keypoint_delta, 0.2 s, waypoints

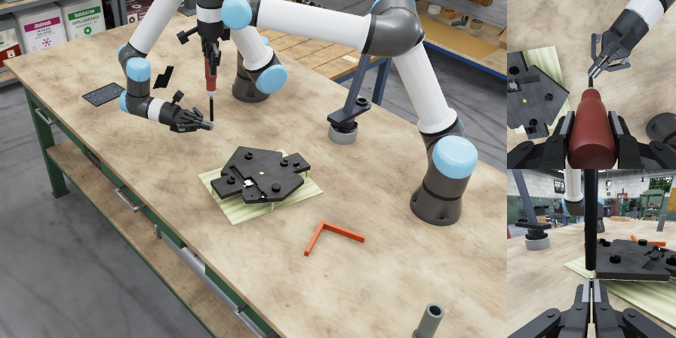R -117 964 1364, 95 9 -31, -31 0 -95, 2. L -97 741 1356, -1 100 1, -34 -2 94, 36. Camera 1063, 3 64 77, 100 -4 0

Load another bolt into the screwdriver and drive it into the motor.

R500502500499496496501496504 L500499500503500491497500509
